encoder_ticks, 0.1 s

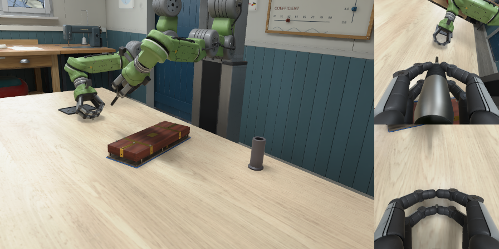R joints 6 0 59 25 77 -109 27, 544 -78 19, 0 66 -75, 100 0 0, 0, tips 18 -8 130, 18 6 130, -18 7 131, -18 -7 130. L joints 21 5 81 11 107 -143 69, 542 184 191, 1 -77 -63, -93 -24 28, 12, tips 19 13 145, 18 -15 145, -18 -12 144, -18 11 144. Torso joints 668. Base. Camera 1059 1119 423, -62 -71 -32, -76 64 5
2114,2048,2723,2337,2918,805,2357,0,18,-8,130,18,6,130,-18,7,131,-18,-7,130,2292,2099,2973,2174,3262,418,2835,12,19,13,145,18,-15,145,-18,-12,144,-18,11,144,668,0,0,2048

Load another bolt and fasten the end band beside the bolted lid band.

2150,2084,2678,2301,3006,792,2307,0,18,-8,130,18,5,129,-18,4,129,-18,-4,129,2292,2099,2975,2173,3262,417,2836,0,16,-5,135,27,11,131,-9,11,132,-9,-12,131,669,0,0,2048
